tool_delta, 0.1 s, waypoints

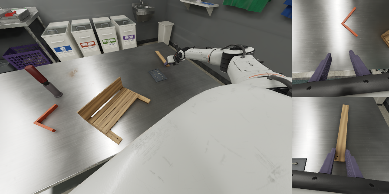R 194 484 776, -20 71 68, 96 0 28, 30. L -536 251 60, -10 98 18, 87 0 49, 56. Base. Head -39 51. Camera 506, 0 78 63, 100 0 0

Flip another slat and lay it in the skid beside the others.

R511470452500500499490 L500500500 B500500500 E503500
